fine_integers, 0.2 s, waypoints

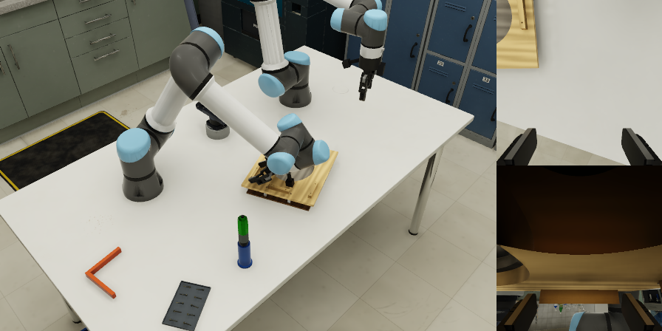R 349 -110 61, -75 -31 -58, 39 -92 0, 85. L 477 331 260, 1 0 -100, -37 93 -1, 85. Camera 1286 -1002 1202, -56 51 -65, 69 72 -3
34947,-10957,6150,25919,5261,-13347,8540,47699,33069,26002,-5925,30716,-81,8540

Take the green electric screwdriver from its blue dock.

35011,-11092,7655,25998,5324,-13322,8540,47700,33085,26011,-5927,30715,-80,8540
